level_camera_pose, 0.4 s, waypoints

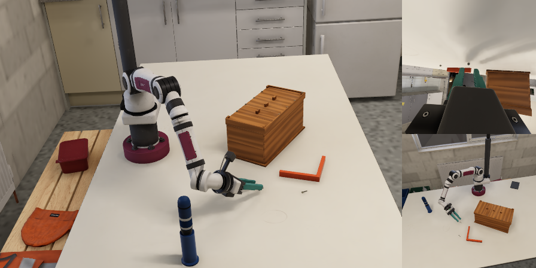R 101 946 1324, 68 50 54, -62 0 78, 22. Camera 975, -4 49 87, 100 8 0
R525737581568550554438500578022

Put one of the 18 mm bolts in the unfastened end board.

R527738582568550554438500578012
